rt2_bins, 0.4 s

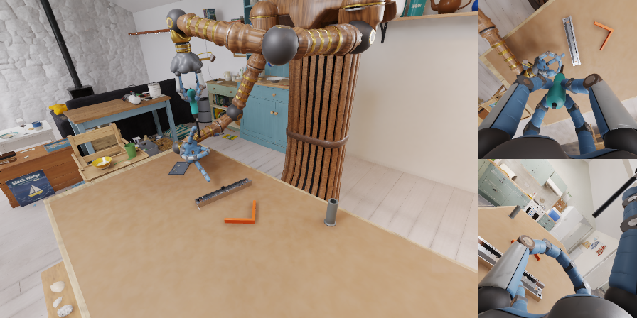R 603 -216 202, 9 98 18, 100 -9 0, 0, tips 0 -7 163, 140 0 162, 0 8 163, -138 0 165. L 605 -217 493, -5 -4 -100, -25 97 -3, 28, tips 0 23 177, 23 -1 179, 0 -25 179, -25 -1 176. Base. Camera 1161 658 737, -59 -65 -49, -71 70 -7

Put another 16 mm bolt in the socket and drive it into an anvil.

0 128 128 128 128 128 128 255 128 128 128 128 128 128 128 128 128 128 128 128 129 128 99 128 128 171 237 128 128 127 128 128 128 128 128 128 128 128 128 128 128 128
